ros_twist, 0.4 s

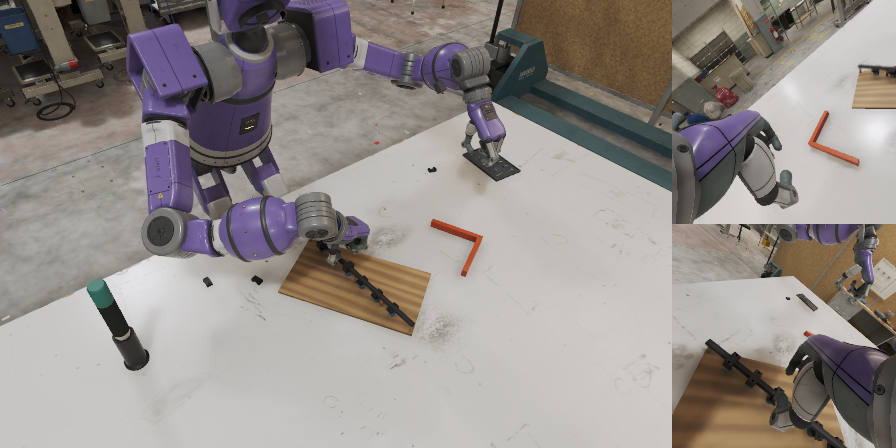R 462 -13 830, 0 -1 -100, -15 99 -1, 18, tips 17 24 106, 17 70 107, 7 44 74, -10 40 66. L 481 370 932, 0 0 -100, -99 17 0, 20, tips 16 -23 106, 17 -71 107, 6 -44 74, -10 -41 66. Base. Camera 1003 -459 1596, -57 44 -69, 61 80 1

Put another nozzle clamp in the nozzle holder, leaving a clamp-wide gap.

right_twist: {linear: {x: -0.072, y: -0.020, z: 0.074}, angular: {x: 0.00, y: 0.00, z: 0.69}}
right_gripper: {position: 0.019}
right_thumb: {thumb_x: 0.000, thumb_y: 0.000, thumb_z: 0.000}
right_index: {index_x: 0.000, index_y: 0.000, index_z: 0.000}
right_middle: {middle_x: 0.000, middle_y: 0.000, middle_z: 0.000}
right_ring: {ring_x: 0.000, ring_y: 0.000, ring_z: 0.000}
left_twist: {linear: {x: 0.000, y: 0.000, z: 0.000}, angular: {x: 0.00, y: 0.00, z: 0.00}}
left_gripper: {position: 0.020}
left_thumb: {thumb_x: 0.000, thumb_y: 0.000, thumb_z: 0.000}
left_index: {index_x: 0.000, index_y: 0.000, index_z: 0.000}
left_middle: {middle_x: 0.000, middle_y: 0.000, middle_z: 0.000}
left_ring: {ring_x: 0.000, ring_y: 0.000, ring_z: 0.000}
cmd_vel: {linear: {x: 0.000, y: 0.000}, angular: {z: 0.000}}
